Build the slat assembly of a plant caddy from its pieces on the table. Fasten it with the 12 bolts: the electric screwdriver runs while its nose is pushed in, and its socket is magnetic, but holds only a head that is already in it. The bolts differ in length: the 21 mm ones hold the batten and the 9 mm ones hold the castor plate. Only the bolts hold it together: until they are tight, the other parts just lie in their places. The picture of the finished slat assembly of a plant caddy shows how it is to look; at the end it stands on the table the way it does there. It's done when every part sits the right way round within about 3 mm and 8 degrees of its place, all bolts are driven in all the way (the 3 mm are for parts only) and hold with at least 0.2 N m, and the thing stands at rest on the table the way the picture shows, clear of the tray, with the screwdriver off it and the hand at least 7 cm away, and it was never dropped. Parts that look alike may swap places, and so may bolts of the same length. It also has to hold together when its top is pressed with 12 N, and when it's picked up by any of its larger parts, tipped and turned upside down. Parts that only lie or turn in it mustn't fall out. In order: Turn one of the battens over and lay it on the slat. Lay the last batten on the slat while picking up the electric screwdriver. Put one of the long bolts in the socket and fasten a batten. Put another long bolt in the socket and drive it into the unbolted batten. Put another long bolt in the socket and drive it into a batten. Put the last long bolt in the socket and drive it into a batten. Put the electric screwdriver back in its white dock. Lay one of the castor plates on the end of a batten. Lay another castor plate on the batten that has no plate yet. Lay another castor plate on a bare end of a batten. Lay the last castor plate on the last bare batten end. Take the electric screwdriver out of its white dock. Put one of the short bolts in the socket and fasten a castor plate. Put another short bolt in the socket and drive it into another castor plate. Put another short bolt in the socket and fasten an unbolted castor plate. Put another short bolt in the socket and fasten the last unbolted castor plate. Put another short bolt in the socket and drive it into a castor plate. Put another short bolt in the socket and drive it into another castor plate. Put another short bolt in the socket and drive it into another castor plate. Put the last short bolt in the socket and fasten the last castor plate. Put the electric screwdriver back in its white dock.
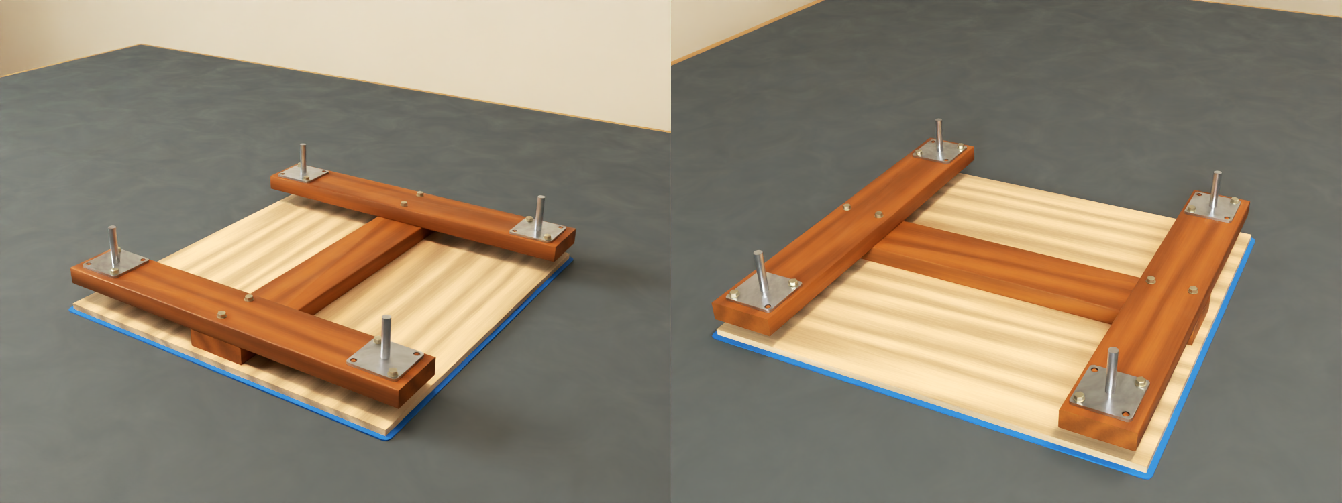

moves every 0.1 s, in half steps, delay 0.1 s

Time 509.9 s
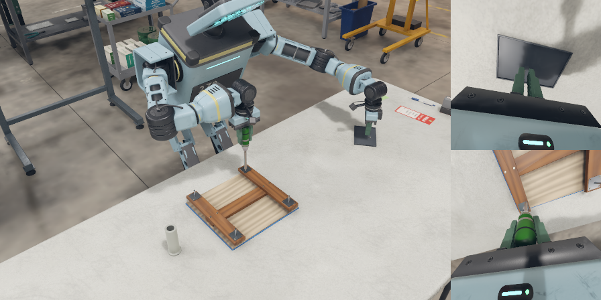C537 R505733572500600500414500448031e437685537 L645774636500600500526500597008e599711697

R498508501
R498510501
R499508502
R499506502
R500504500
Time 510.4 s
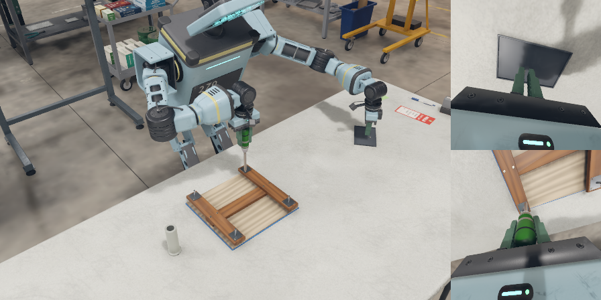C537 R505735572500600500414500448031e437686537 L645774636500600500526500597008e599711697

R500504500
hold
R500500500
hold
hold
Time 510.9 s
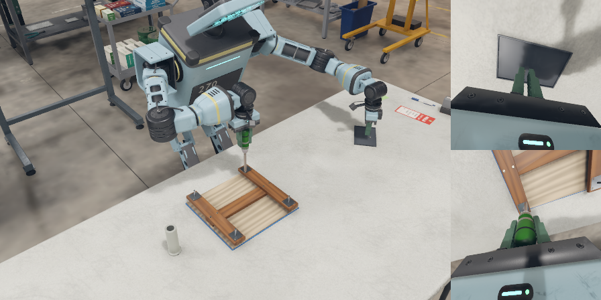C537 R505736572500600500414500448031e437686537 L645774636500600500526500597008e599711697

hold
hold
R500502500
R500506500
R500508500
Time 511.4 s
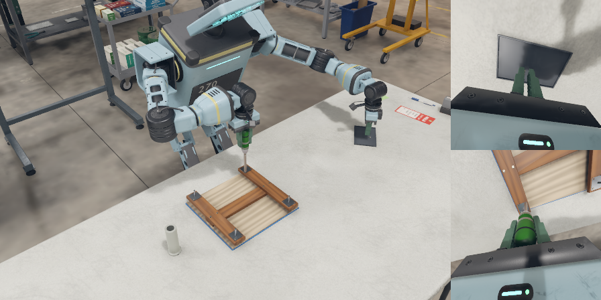C537 R505737572500600500414500448031e437686537 L645774636500600500526500597008e599711697

R500510500
R500510500
hold
hold
hold
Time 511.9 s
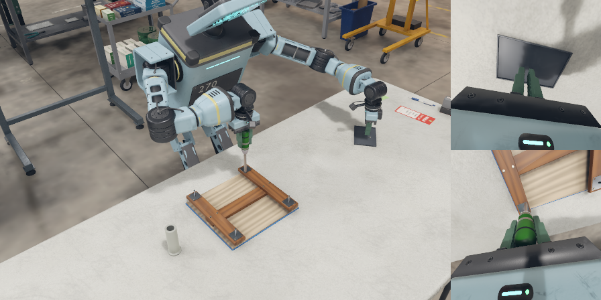C537 R505737573500600500414500448031e437687537 L645774636500600500526500597008e599711697

hold
hold
hold
R500508500e501542504
hold
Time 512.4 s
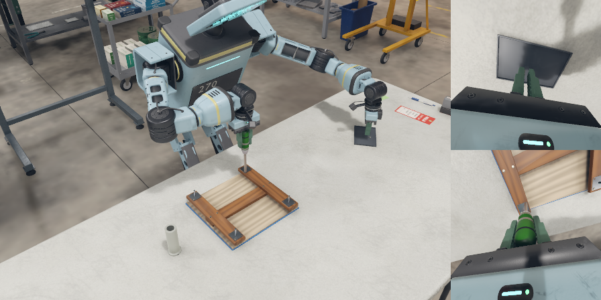C537 R505737573500600500414500448031e437687537 L645774636500600500526500597008e599711697

hold
hold
R500508500 L500502500
L502506499500504500500
R500508500 L503510497498506499500
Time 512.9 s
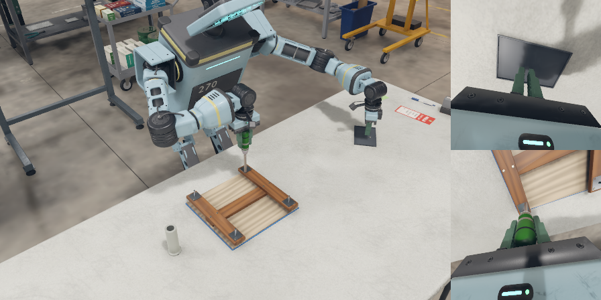C537 R505738573500600500414500448031e437692537 L645774636500600500526500597008e599711697

L503512497498506499500
R500510500 L502512501500504500500
L500512500
L501510498500502500500
L501510498
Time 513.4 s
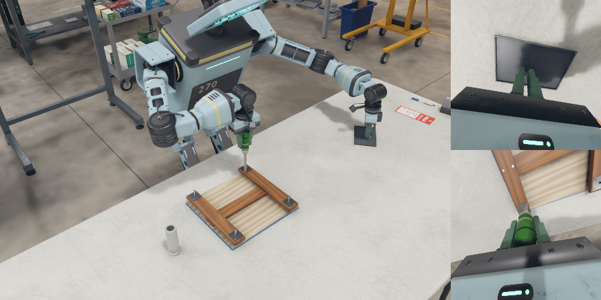C537 R505738573500600500414500448031e437692537 L646777636500600499530501595008e598713697

L500512500
L500512500
R498510499 L500510500
L500500500
hold
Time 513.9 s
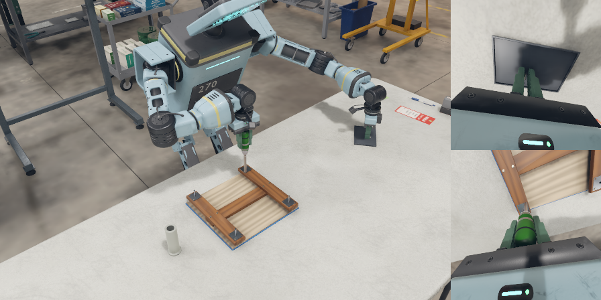C537 R505738573501600500414501448031e437692537 L646779636500600499530501595008e598713696

hold
hold
hold
hold
L501500498500500500492
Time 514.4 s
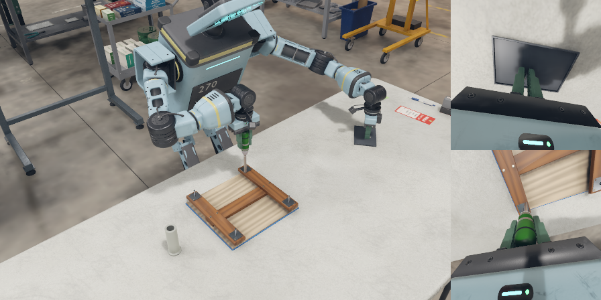C537 R505738573501600500415500447031e437692537 L646779636500600499530501595008e598713696

hold
hold
R500510500
hold
hold
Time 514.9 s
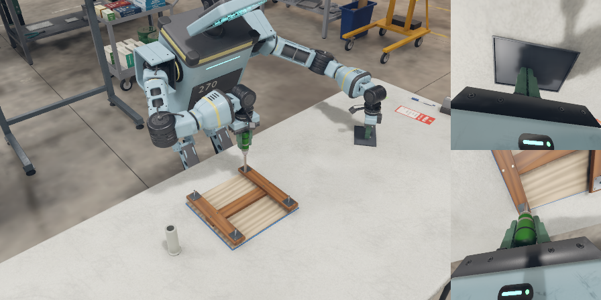C537 R505738573500600500414500448031e437692537 L646779636500600499530501595002e598713696

hold
hold
hold
hold
R500500500
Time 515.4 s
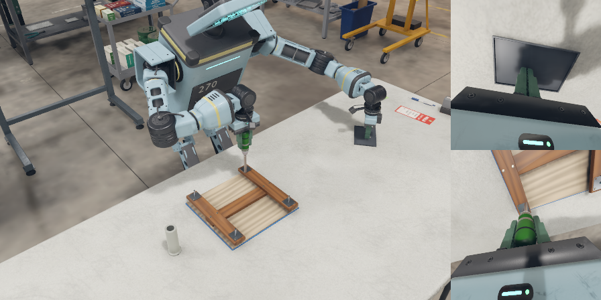C537 R505738573500600500414500448031e437692537 L646779636500600499530501595002e598713696

R497486503
R490480512
R477482526
R483490535
R504496535
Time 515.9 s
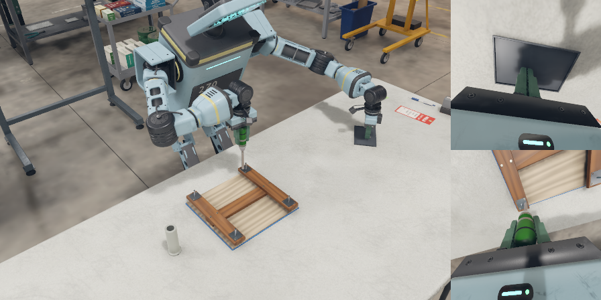C537 R502735576501600500414500448031e436691537 L646779636500600499530501595002e598713696

R520500529
R525504520
R517506512
R506502506
hold
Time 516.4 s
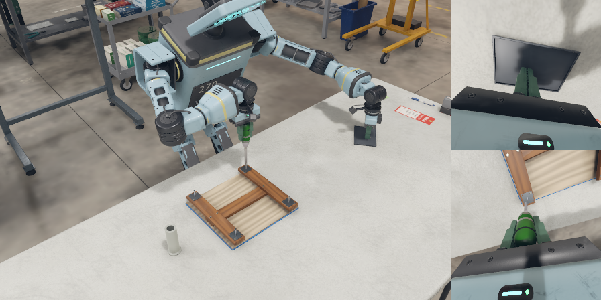C537 R506736582500600500414500448031e443692539 L646779636500600499530501595002e598713696

R500498500
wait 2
R500500500
R501502498
R501506498
R500506500
R500504500
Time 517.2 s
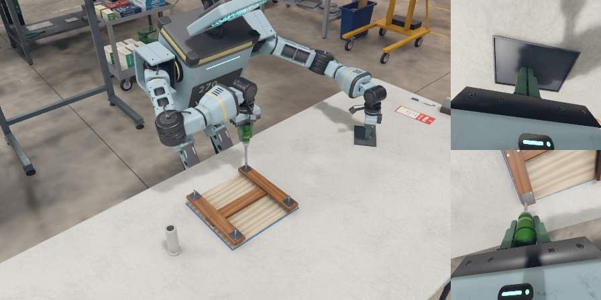C537 R506737582500600500414500448031e443692539 L646779636500600499530501595002e598713696

R500504500
hold
hold
hold
hold
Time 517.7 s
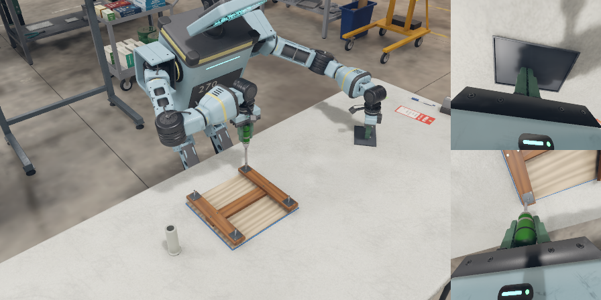C537 R506737582500600500414500448031e443692539 L646779636500600499530501595002e598713696

hold
hold
hold
R501502502
hold
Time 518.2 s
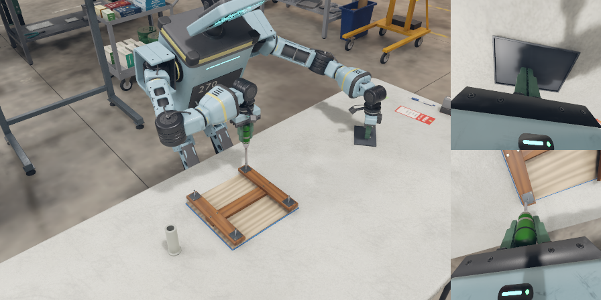C537 R506737582500600500414500448031e443693539 L646779636500600499530501595002e598713696

hold
hold
R501498502
R499500502
hold
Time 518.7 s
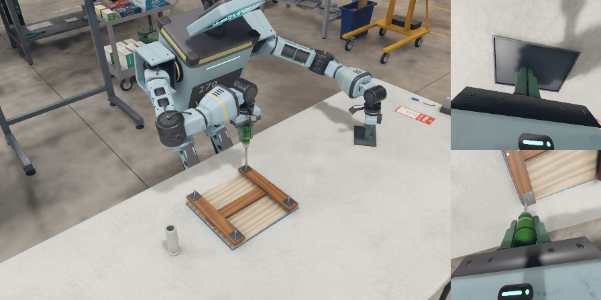C537 R507738582500600500414500448031e444693539 L646779636500600499530501595002e598713696

R498502499
R498504499
R499504498
R501502498
hold
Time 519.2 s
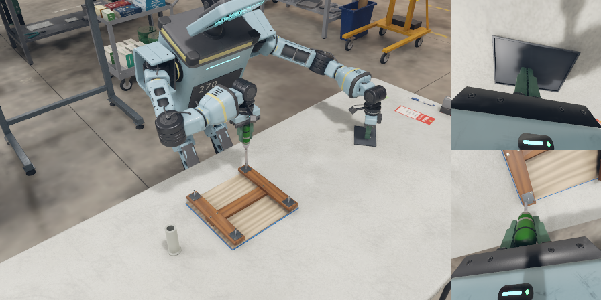C537 R506738582501600500414501448031e443693539 L646779636500600499530501595002e598713696

hold
hold
R500500500
hold
hold
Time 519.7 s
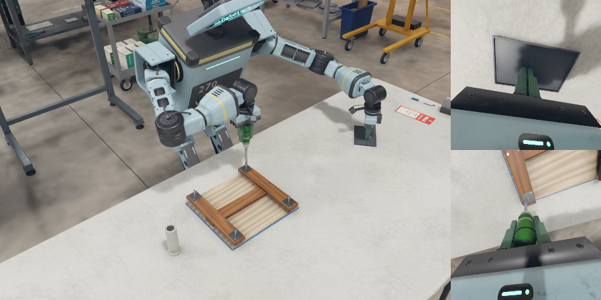C537 R506738582500600500414500448031e443693539 L646779636500600499530501595002e598713696

hold
hold
Re504534507
R500504500
R500508500
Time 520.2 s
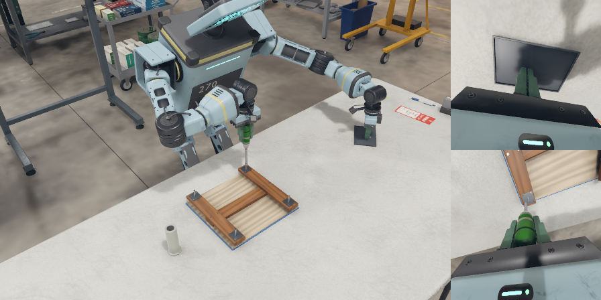C537 R506738582500600500414500448031e444696540 L646779636500600499530501595002e598713696

hold
R500508500
R500508500
R500508500
R500508500
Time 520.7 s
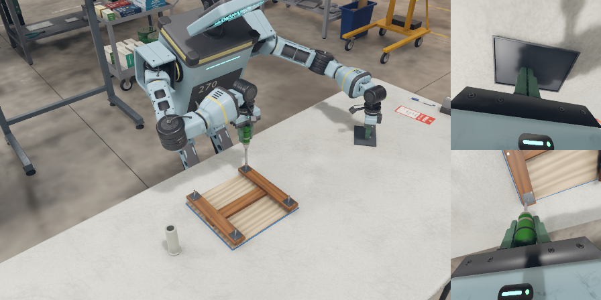C537 R506738582500600500415500448031e444698540 L646779636500600499530501595002e598713696

hold
hold
hold
hold
R500506500
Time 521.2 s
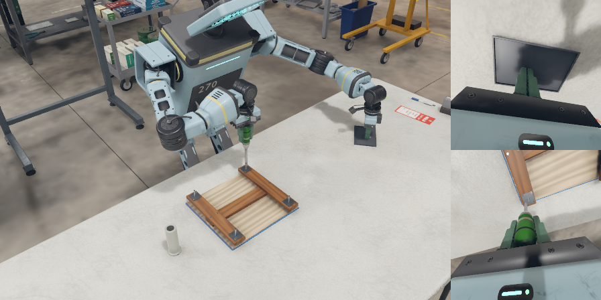C537 R506738582500600500414500448031e444698540 L646779636500600499530501595002e598713696

R500492500 L500482500
R500470500e502462494 L500460500
R502446501e505426491 L493442496499494502500
R506422500e511416493 L480436490498482506500
R526424497 L457452476495456515500
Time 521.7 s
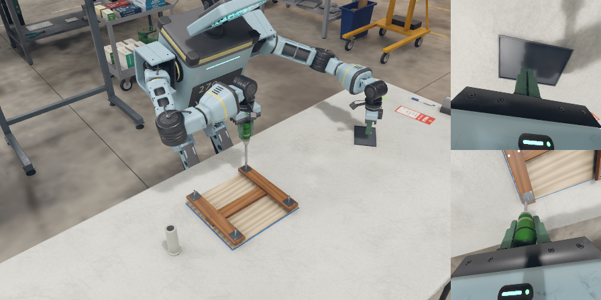C537 R507732582500600500414500448031e444690539 L645772635500600499529501596002e599711698

R548432494e538434512 L433472465492430525500
R567440491e549434519 L421484457494416532500
R578446491500500500500 L417488456498412535500
R581450489 L415490455503412539500
R581450489e556448534 L417486456507414540500
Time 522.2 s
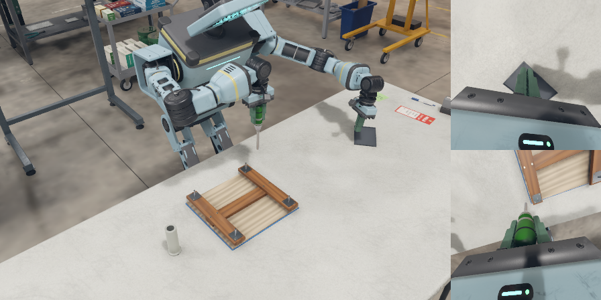C537 R521714581500600500414500448031e455673543 L627763626481597488465505593002e598713698

R577452488e553442539 L417486456512416541500e490520493
R572454491 L417488456516418545500
R554476494 L420484454519420548500
R526510496500500500500 L417492458524422551500
R509514497 L419486456528426551500
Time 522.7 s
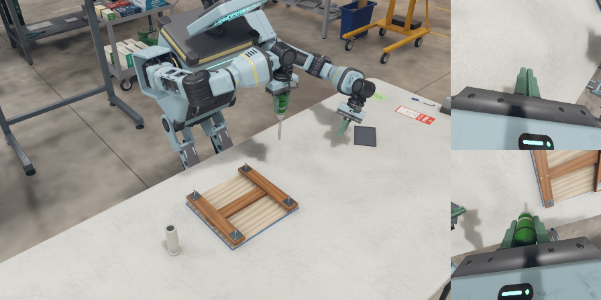C537 R540703579500600500414500448031e469663552 L605759613458587475413470540002e595720696

L417486456532428554500
R499500502 L417484456535430555500
L419484458539436558500e483524488
L419482456541440559500
L419484456544442562500
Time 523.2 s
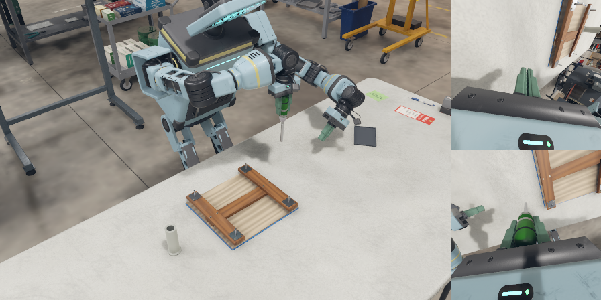C537 R541705578500600500414500448031e470664553 L582755601438569464438428469002e590727693

L419486458548446563500
L421484459550450563500
L421484457551454564500
L421484457553460566500
L421484459555466567500
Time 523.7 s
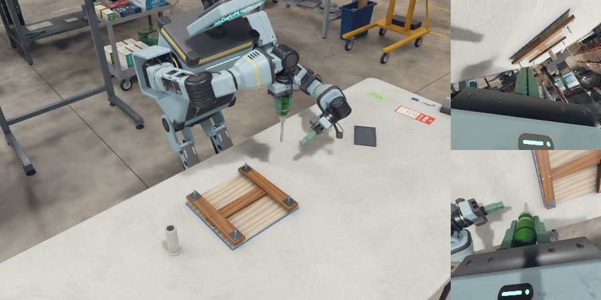C537 R541705578500600500414500448031e470664553 L561751589423546455510439422002e583736688

L424486462555470565500
L437486468548478555500
L456488474535486542500
L476494484520492525500
L489500495508496509500
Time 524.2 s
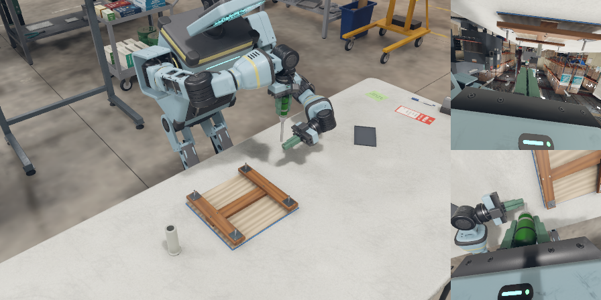C537 R541705578500600500414500448031e470664553 L543747579416522451550495413002e575743681

hold
hold
hold
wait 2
R501502498500494500500
R501512496500480500500
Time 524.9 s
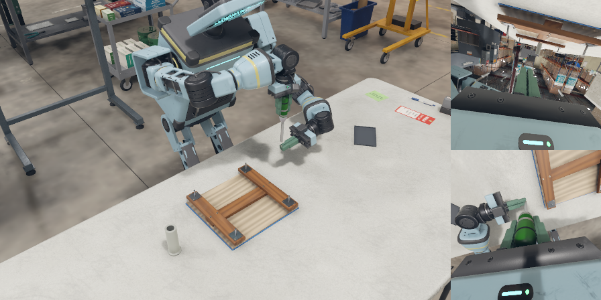C537 R541705578500600500414500448031e470664553 L541747578416520450551500414002e574743681

R499518496500470500500
R499514498500466500500
R500508500500466500500 L500498500
R500506500500466500500
R500506500500466500500
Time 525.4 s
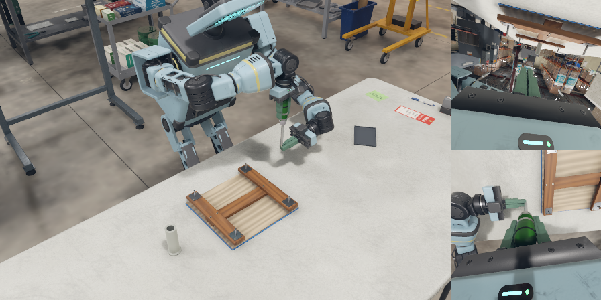C537 R541709578500600500431500428031e470667552 L541747578416520450551500414002e574743681

R500504500498466499500
R500504500498472499500
L499498502
hold
hold
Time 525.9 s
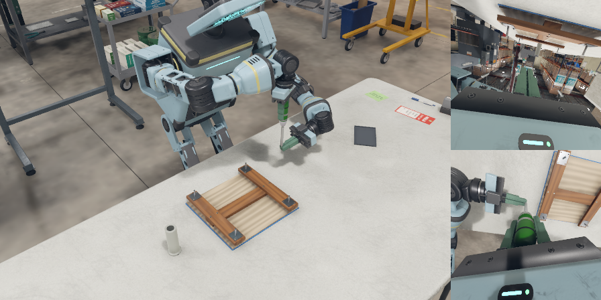C537 R541710578500600500452500412031e470668552 L541747578416521450551500414001e574743681

hold
R500502500498506499500
R500502500498534499500
R500500500498564499500
R501500498498578499500
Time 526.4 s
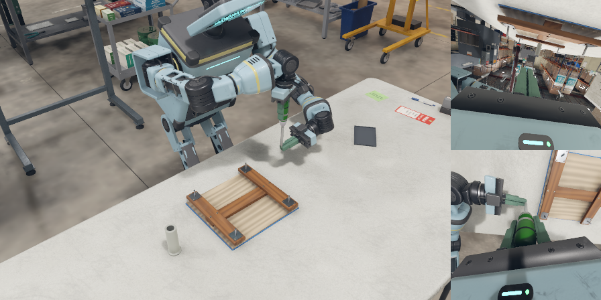C537 R541710578500600500442500418031e470668552 L541747578416521450551500414002e575743681

R501500498500580500500
R501502498500580500500
R500500500498580499500
R500500500498580499500
R500500500498580499500
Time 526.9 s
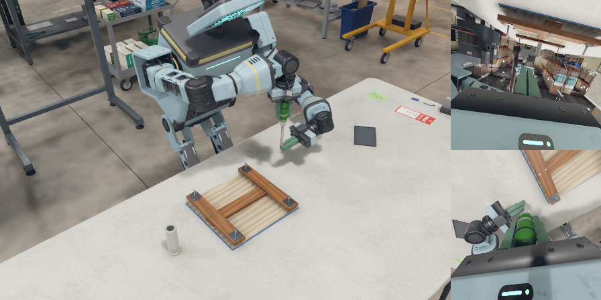C537 R541710578499600501402500480031e470667552 L541747578416521450551500414001e574743681

R500500500498576499500
R500502500498552499500
hold
R501500498500488500500
R500500500500466500500
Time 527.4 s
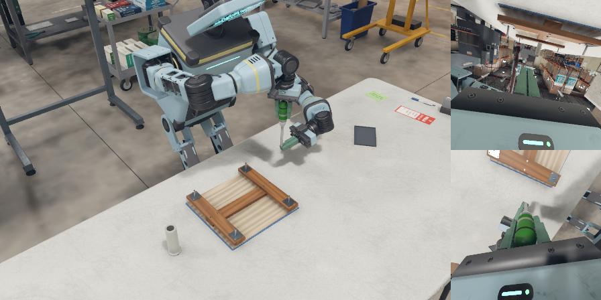C537 R541710578500600500405500532031e470666552 L541747578416521450551500414001e574743681

R500500500498472499500
R500500500498488499500
hold
hold
Re504524499
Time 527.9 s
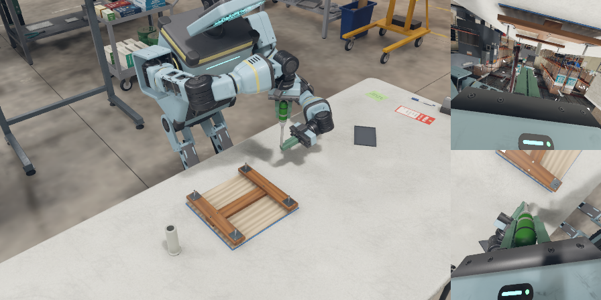C537 R541710578500600501401500515031e470667552 L541747578416521450551500414001e574743681

hold
hold
hold
hold
L500500500500500500514
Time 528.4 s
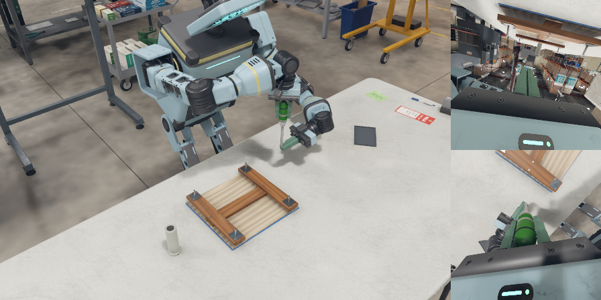C537 R541710578500600501401500516031e470670552 L541747578416521450551500414001e574743681

L500500500500500500507
hold
hold
R500490500
R499478502
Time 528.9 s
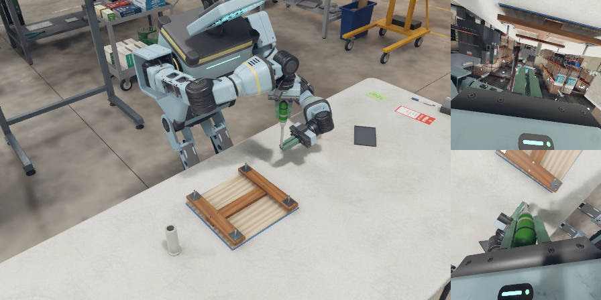C537 R541710578500600500401500516031e470670552 L541747578416520450551500414005e574743681

R499476502
R500486500
hold
hold
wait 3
R499496496500498500500 L507498504500500500503
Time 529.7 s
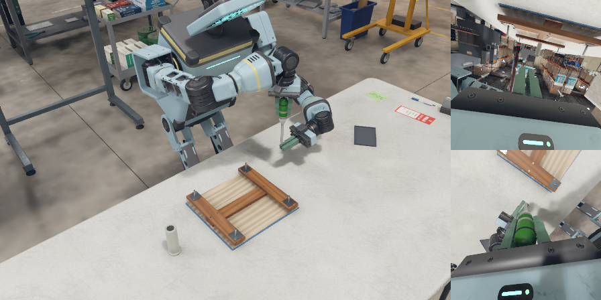C537 R541707578500600500401500516031e470668552 L541747578416520450551500414005e574743681

R500492485500494500500 L523494513
R500494466500488500500e489488495 L540488525499502496506e525486520
R502508440500480500500 L556482536496504486500
R504518420500472500500 L564474545490506470509
R502522411500468500500 L566468552486514450500
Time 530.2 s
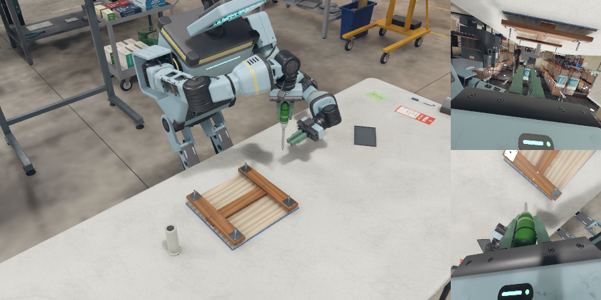C537 R542707570500600500400500506031e469667551 L549744583416524451550497414013e579740685

R502524411500468500500 L565464555485522435509
R500526410500466500500 L566462556484526430500
R501526408498466499500 L566462558485532433509
R501526408498466499500 L568462559489536434500
R503526409500466500500 L570460559493540435509
